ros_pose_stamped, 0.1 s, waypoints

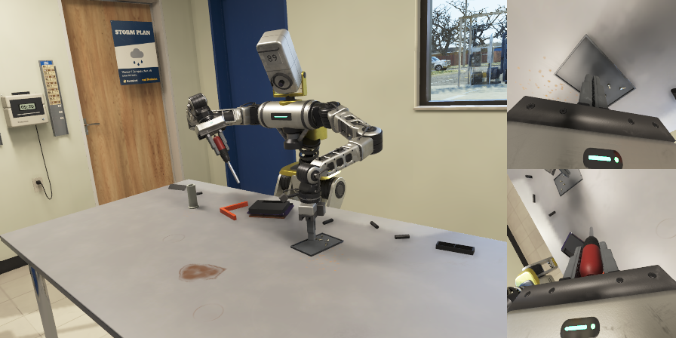R 480 16 292, -4 50 -87, 92 -32 -23, 30. L 476 414 36, 0 -1 -100, -93 -37 0, 2. Base. Camera 1415 1137 549, -68 -70 -23, -70 71 -9
right_pose: {position: {x: 0.4803, y: 0.0159, z: 0.2924}, orientation: {x: -0.802, y: -0.538, z: -0.126, w: 0.226}}
right_gripper: {position: 0.0303}
left_pose: {position: {x: 0.4764, y: 0.4143, z: 0.0360}, orientation: {x: 0.828, y: -0.560, z: 0.002, w: 0.003}}
left_gripper: {position: 0.0018}
base: {forward: 0.0000, left: 0.0000, turn_left: 0.000}

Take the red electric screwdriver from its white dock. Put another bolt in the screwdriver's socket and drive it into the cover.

right_pose: {position: {x: 0.4818, y: 0.0230, z: 0.2824}, orientation: {x: -0.884, y: -0.388, z: -0.089, w: 0.245}}
right_gripper: {position: 0.0202}
left_pose: {position: {x: 0.4690, y: 0.3790, z: 0.0460}, orientation: {x: 0.911, y: -0.409, z: 0.023, w: 0.052}}
left_gripper: {position: 0.0003}
base: {forward: -0.0005, left: -0.0001, turn_left: 0.001}
